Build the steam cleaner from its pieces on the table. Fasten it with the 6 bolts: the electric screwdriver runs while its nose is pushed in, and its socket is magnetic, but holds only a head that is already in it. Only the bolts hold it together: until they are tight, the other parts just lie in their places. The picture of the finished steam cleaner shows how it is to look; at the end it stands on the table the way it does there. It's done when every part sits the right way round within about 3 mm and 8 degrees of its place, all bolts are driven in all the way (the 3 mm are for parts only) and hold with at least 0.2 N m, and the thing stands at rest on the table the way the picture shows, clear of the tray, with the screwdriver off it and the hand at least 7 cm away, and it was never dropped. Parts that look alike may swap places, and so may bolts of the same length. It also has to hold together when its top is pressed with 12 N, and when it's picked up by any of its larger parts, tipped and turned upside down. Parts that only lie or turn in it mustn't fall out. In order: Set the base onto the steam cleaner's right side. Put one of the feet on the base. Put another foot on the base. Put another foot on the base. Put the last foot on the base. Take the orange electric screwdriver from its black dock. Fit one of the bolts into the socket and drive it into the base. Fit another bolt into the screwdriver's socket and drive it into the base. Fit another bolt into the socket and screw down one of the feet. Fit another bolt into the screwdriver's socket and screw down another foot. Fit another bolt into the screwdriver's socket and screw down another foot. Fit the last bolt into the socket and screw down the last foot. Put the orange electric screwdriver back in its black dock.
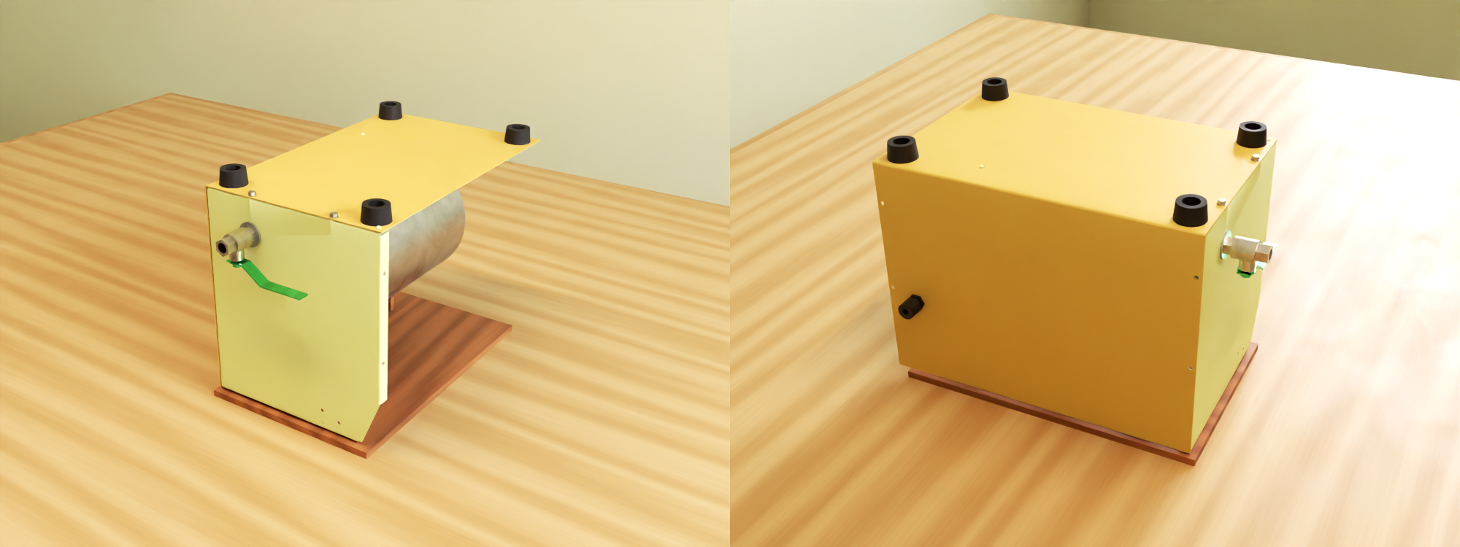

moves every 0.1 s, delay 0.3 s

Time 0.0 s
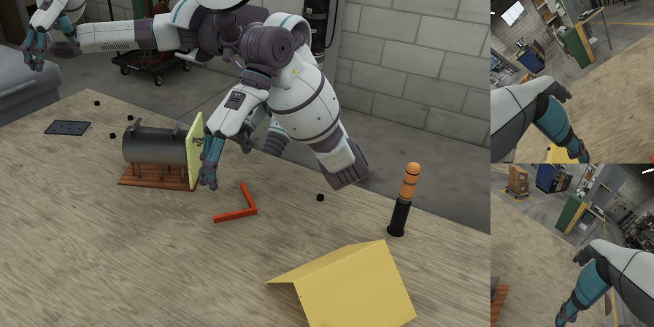C536 R365615551500600500444500417119t521487652i530630654m506630655e333635646 L491628437500600500556500583119t521513652i530370654m506370654e567665485

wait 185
L500501500
R500501500
Re501498504
hold
Re501495506
Re501495507
Re501493508
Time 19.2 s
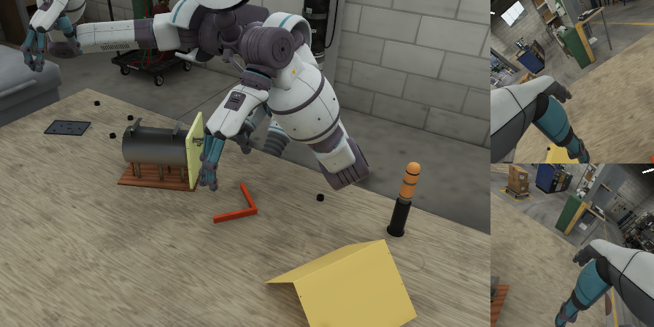C536 R365615551500600500444500417119t521487652i530630654m506630655e333635646 L491629437500600500556500583119t521513652i530370654m506370654e568664485

R500501500e501494509 L500502500e505496506
Re502493509 Le506495507
R500501500e502492510 Le506494507
Re502491511 Le506493508
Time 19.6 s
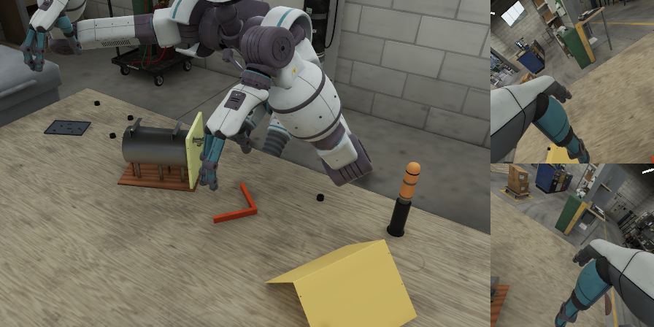C536 R365615551500600500444500417119t521487652i530630654m506630655e333633649 L491628437500600500556500583119t521513652i530370654m506370654e569663487

Re502490511 Le507493508
Re502489512 Le507492509
Re502489512 Le507492509
Re503487513 Le507491510
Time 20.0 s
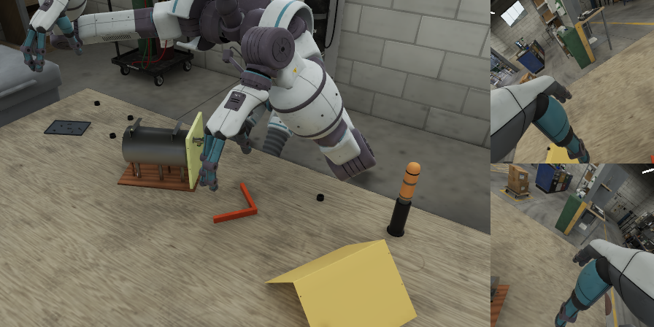C536 R365615551500600500444500417119t521487652i530630654m506630655e334629653 L491629437500600500556500583119t521513652i530370654m506370654e572660490

Re503487513 Le508491510
Re503486513 L500501500e508489510
Re503486513 Le508489511
R500501500e504485514 Le507489511
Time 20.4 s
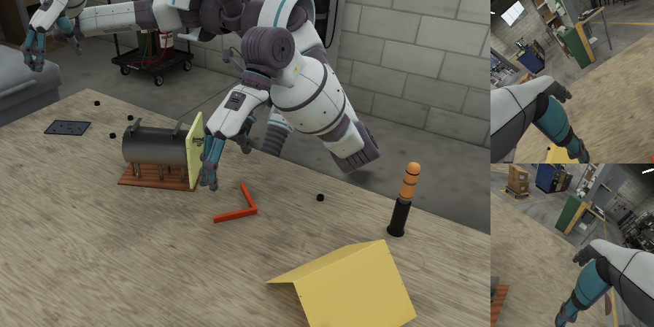C536 R365615551500600500444500417119t521487652i530630654m506630655e335624658 L491629437500600500556500583119t521513652i530370654m506370654e575656494

Re504484514 L500501500e507488512
Re504483513 Le508487512
Re504483513 Le507487512
Re505483513 Le507486512
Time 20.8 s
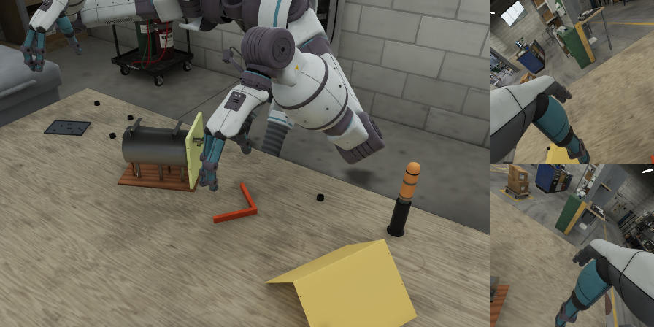C536 R365615551500600500444500417119t521487652i530630654m506630655e337618663 L491629437500600500556500583119t521513652i530370654m506370654e578652498

Re505483512 Le506486512
Re505483512 Le506486512
Re505483511 Le505486511
Re505483510 Le505487511
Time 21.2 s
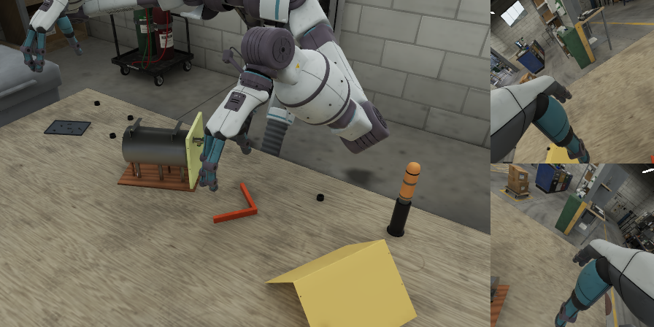C536 R365615551500600500444500417119t521487652i530630654m506630655e338611669 L491629437500600500556500583119t521513652i530370654m506370654e581646503

Re505484510 Le504487510
R500499500e505485509 L500499500e504487510
Re505486508 Le504488509
Re504487507 Le503489508
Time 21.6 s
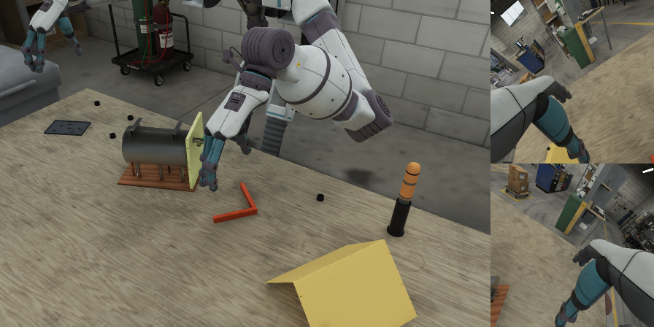C536 R365615551500600500444500417119t521487652i530630654m506630655e341603673 L491629437500600500556500583119t521513652i530370654m506370654e584640508

R500500501e504488506 L500500500e502490507
Re504490506 L500498500e502491506
R500498500 L500498500
Re502493503 L500498500e501494504
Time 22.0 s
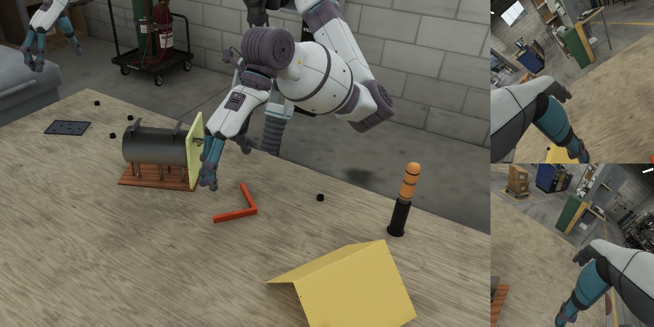C536 R365615551500600500444500417119t521487652i530630654m506630655e343597676 L491629437500600500556500583119t521513652i530370654m506370654e585635512

R500498500
hold
hold
hold
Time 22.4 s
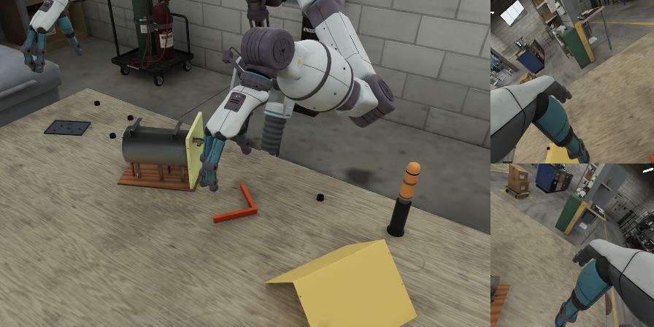C536 R365615551500600500444500417119t521487652i530630654m506630655e344593678 L491629437500600500556500583119t521513652i530370654m506370654e586631515

hold
hold
hold
R500499500
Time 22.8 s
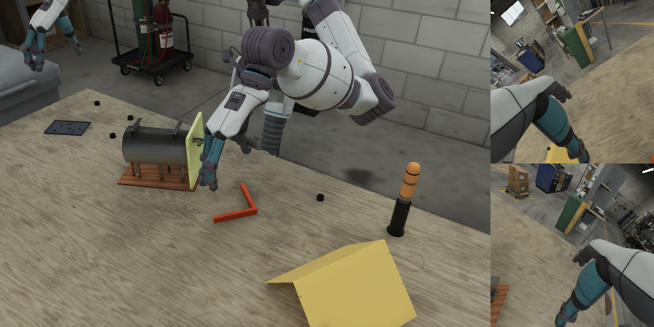C536 R365615551500600500444500417119t521487652i530630654m506630655e344593678 L491628437500600500556500583119t521513652i530370654m506370654e586631515

L500499500
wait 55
B500503500
B499506501
B498509501
B498511501
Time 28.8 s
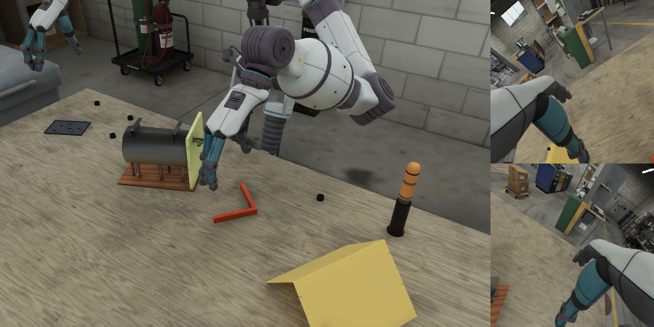C536 R365615551500600500444500417119t521487652i530630654m506630655e344593678 L491628437500600500556500583119t521513652i530370654m506370654e586631515

B498514501
B497517502
B496520502
B496522502
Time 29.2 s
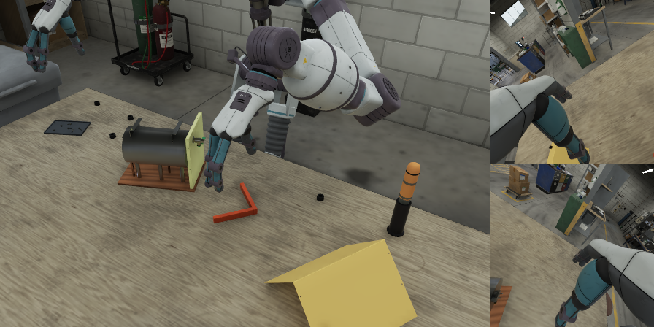C536 R368615549500600500444500417119t521487652i530630654m506630655e347593677 L494628435500600500556500583119t521513652i530370654m506370654e590631513

B496524503
B496527503
B495529503
B495531503
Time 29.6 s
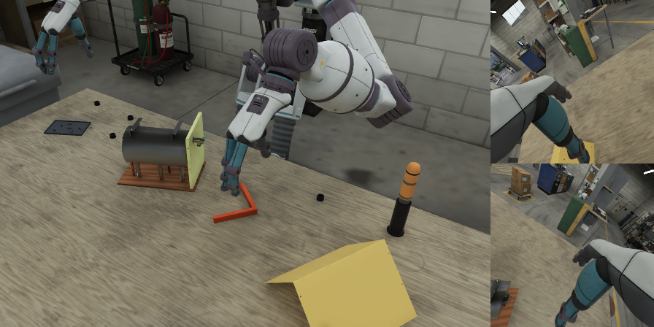C536 R376615545500600500445500417119t521487652i530630654m506630655e355593672 L503628432500600500555500583119t521513652i530370654m506370654e598631510

B494532504
B494534504
B494536504
B494537504
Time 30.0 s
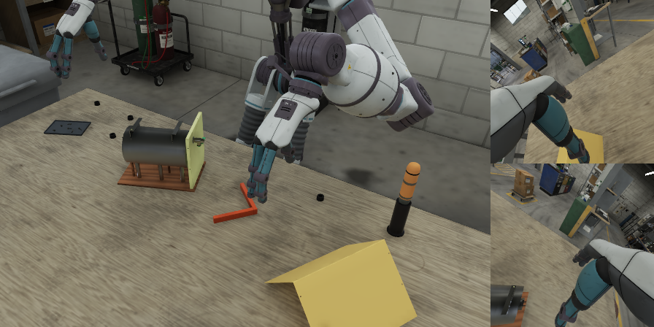C536 R389615538500600500446500416119t521487652i530630654m506630655e366593666 L517628427500600500555500584119t521513652i530370654m506370654e611631506

B494538504
B493538504
B493539504
B493540504
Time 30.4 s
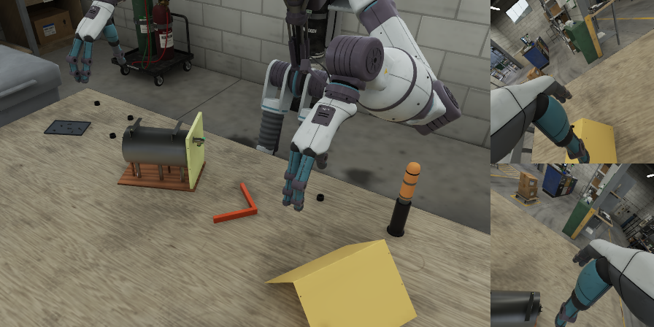C536 R404615531500600500447500415119t521487652i530630654m506630655e380593657 L534628420500600500554500584119t521513652i530370654m506370654e627631501

B493540504
B493540504
B494539504
B494539504
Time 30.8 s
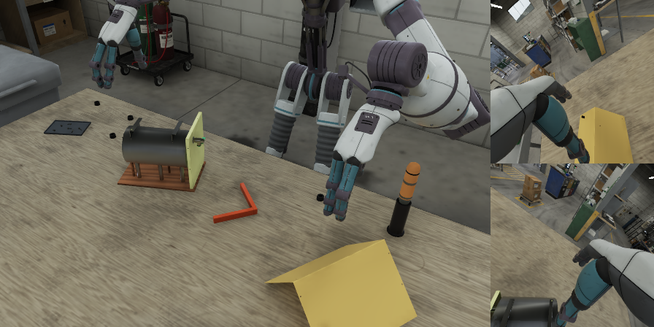C536 R422615522500600500448500415119t521487652i530630654m506630655e395593649 L552628414500600500553500585119t521513652i530370654m506370654e644631495

B493538504
B493538504
B494536504
B494535504
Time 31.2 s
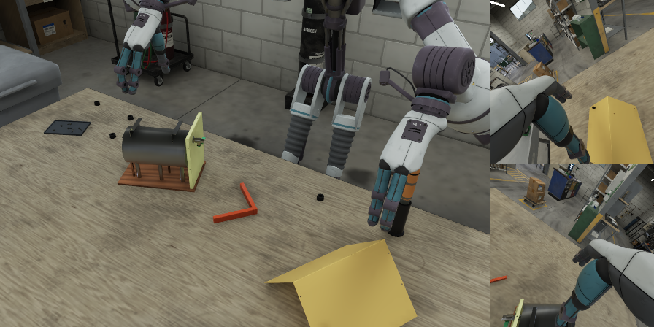C536 R439615514500600500449500414119t521487652i530630654m506630655e411593640 L571628407500600500552500586119t521513652i530370654m506370654e662631490

B494534504
B495532504
B495530503
B495528503
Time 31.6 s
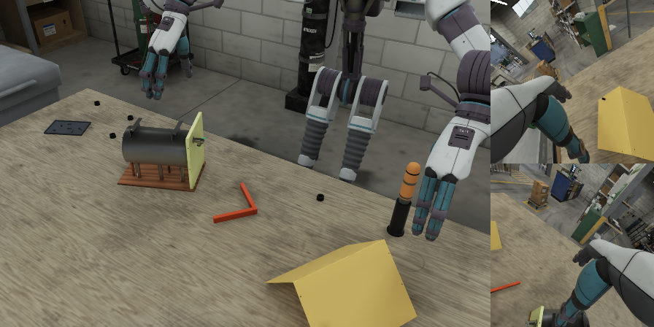C536 R456614506500600500450500414119t521487652i530630654m506630655e426593632 L589628401500600500550500586119t521513652i530370654m506370654e679631485

B495526502
B496523502
B497521502
B497518503
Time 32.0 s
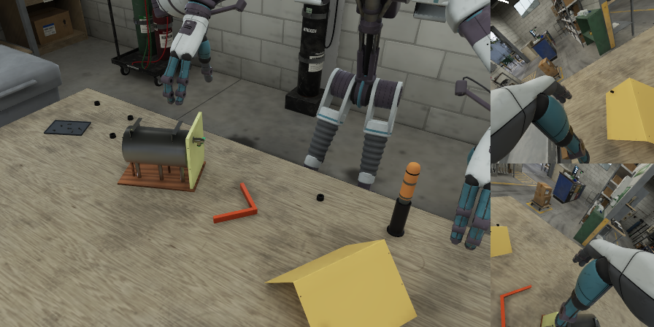C536 R469615500500600500451500413119t521487652i530630654m506630655e438593626 L603628396500600500550500587119t521513652i530370654m506370654e692631481

B497516502
B498513501
B498510501
B499507501
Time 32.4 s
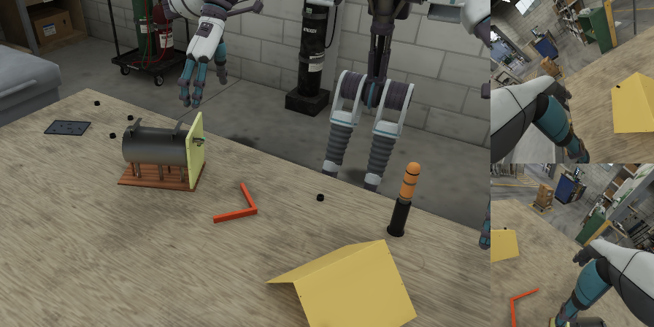C536 R479615496500600500451500413119t521487652i530630654m506630655e447593621 L614628393500600500549500587119t521513652i530370654m506370654e702631479

B499505501
hold
hold
hold
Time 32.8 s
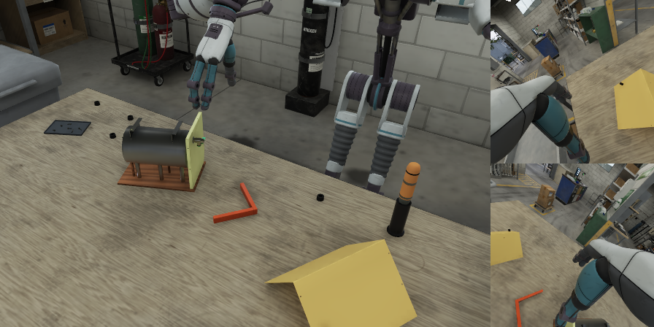C536 R484614494500600500451500413119t521487652i530630654m506630655e451593619 L619628391500600500549500587119t521513652i530370654m506370654e707631477

hold
hold
hold
hold
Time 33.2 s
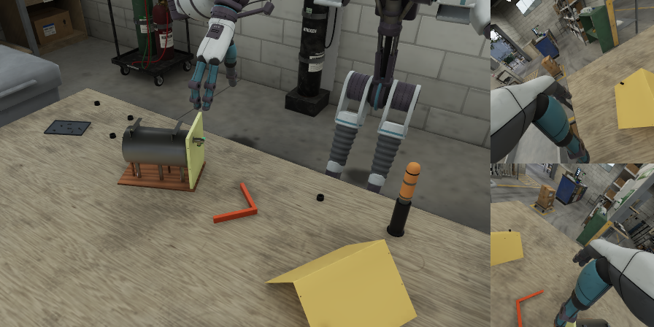C536 R484615494500600500452500413119t521487652i530630654m506630655e452593619 L619628391500600500549500587119t521513652i530370654m506370654e708631477

hold
hold
hold
hold
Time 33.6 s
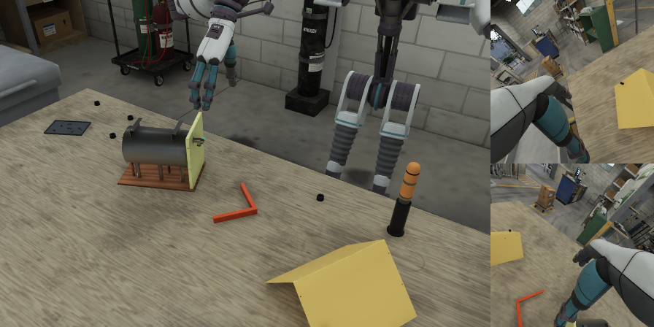C536 R484615494500600500452500413119t521487652i530630654m506630655e452593619 L619628391500600500549500587119t521513652i530370654m506370654e708631477

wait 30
R503502497
R509507489500499500500
R517513480500498500500
R524518471500497500500
R528521467500496500500
R530521467500496500500
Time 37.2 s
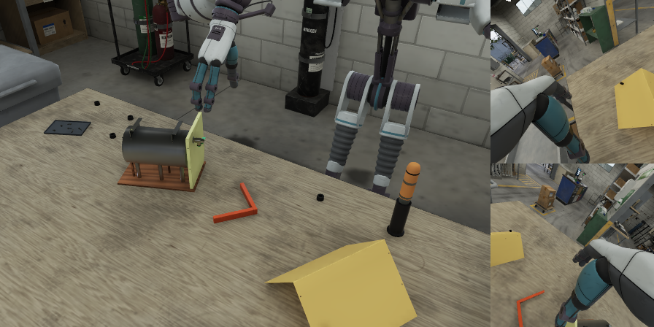C536 R486616492500600500452500412119t521487652i530630654m506630655e452594617 L619628391500600500549500587119t521513652i530370654m506370654e708631477

R530521468500497500500
R530522467499497500500
R530523466499496501500
R530524467499496501500
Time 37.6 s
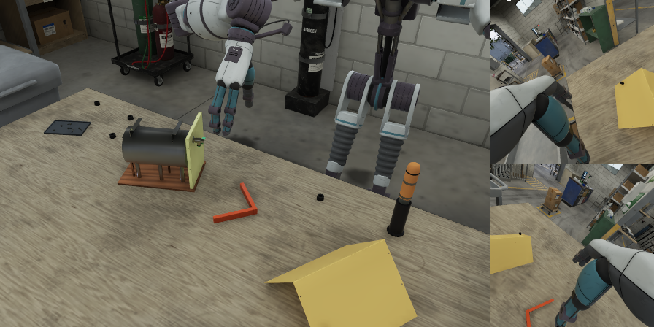C536 R497624479501600500457501410119t521486652i530630654m506630655e456601601 L619628391500600500549500587119t521513652i530370654m506370654e708631477

R530523468499496500500
R530523469499496500500
R530522469499496500500
R529522469499497500500
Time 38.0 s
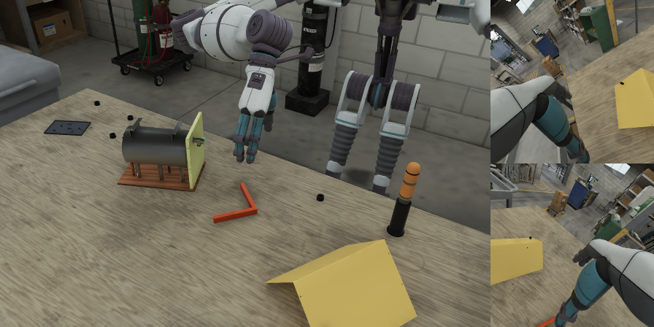C536 R510634464500600500461500408119t521486652i530630654m506630655e462608585 L619628391500600500549500587119t521513652i530370654m506370654e708631477

R528522468500497500500e523515469
R529522466500496500500
R529522465499496500500
R529522466499497500500
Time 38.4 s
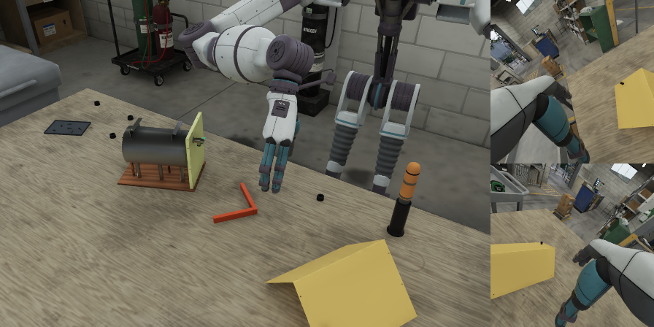C536 R522644450500600500466500406119t521486652i530630654m506630655e470614571 L619628391500600500549500587119t521513652i530370654m506370654e708631477

R530522467499497500500
R530520468499496500500
R530521468498496500500e528510474
R530522467498497500500
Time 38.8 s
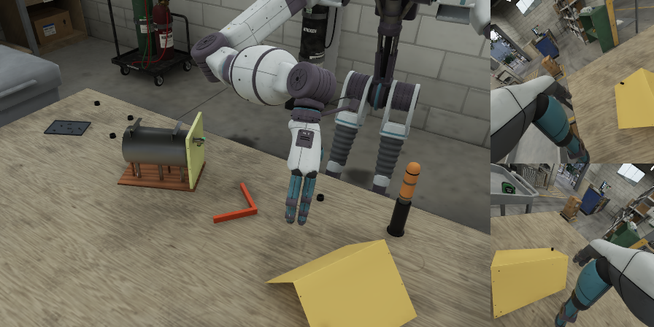C536 R535654435500600501471501404119t521486652i530630654m506630655e481619556 L619628391500600500549500587119t521513652i530370654m506370654e708631477

R527522470499497500500
R519515476
R511509485499499500500
hold
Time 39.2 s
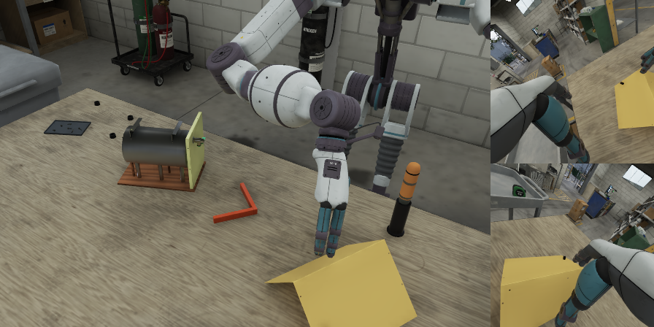C536 R548663421500600501477501403119t521486652i530630654m506630655e493622544 L619628391500600500549500587119t521513652i530370654m506370654e708632477

hold
R499500501
R500501500
hold
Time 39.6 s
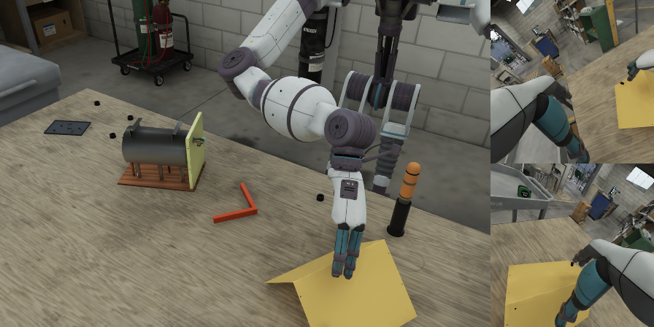C536 R554668414500600501479501402119t521486652i530630654m506630655e499622538 L620628391500600500549500587119t521513652i530370654m506370654e708631477

hold
hold
hold
hold
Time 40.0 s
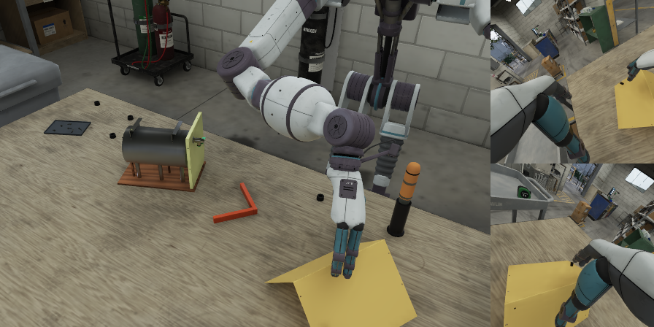C536 R554668414500600500479500402119t521486652i530630654m506630655e499623539 L619628391500600500549500587119t521513652i530370654m506370654e708632477

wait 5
R500501500
R500506500
R500513499
R499520499500499500500e505511504
R500524499
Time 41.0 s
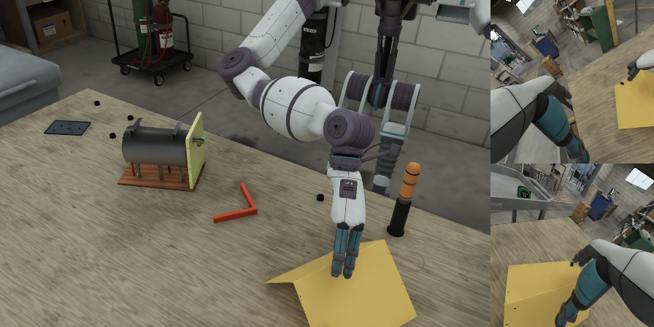C536 R554668414500600500479500402119t521486652i530630654m506630655e499623539 L619628391500600500549500587119t521513652i530370654m506370654e708632477

R500526500
R500523500499502500500
R500515500499510500500
R500507500500519500500e511502493
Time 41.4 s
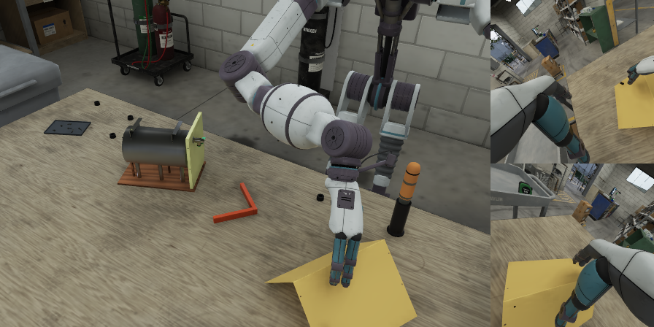C536 R554676414500600500480500402119t521486652i530630654m506630655e501626540 L619628391500600500549500587119t521513652i530370654m506370654e708631477

R501502499500525500500e509490486
R500502500500527500500e507482481
R499503502501527500500m497496501e509480479
R496503502502528501500m496493502e512478478
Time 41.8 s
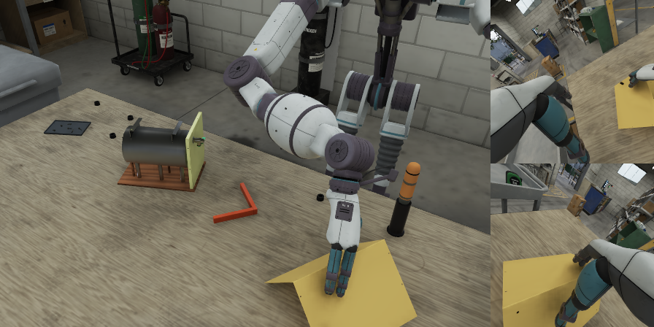C536 R554682413501600500466500406119t521486652i530630654m507632654e504629539 L619628391500600500549500587119t521513652i530370654m506370654e708631477

R496505503502529500500m492489503e516478476
R496507504503530499500t507502501m489486503e519480476
R496508503503532499500t513503503m486482504e523481475
R497509502503534498500t518504503m485479504e527482474
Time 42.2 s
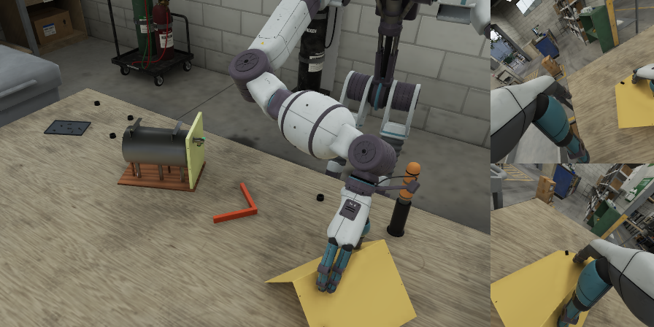C536 R555681413500600498435498424119t515484651i530630654m514639652e507620531 L620628391500600500549500587119t521513652i530370654m506370654e708631477

R498510502504535498500t521505505m484476505e531483475
R499510502504532497500t522508505m486476504e531486478
R499508502t525509506m485474504
R498505502503510497500t529509506m484472504
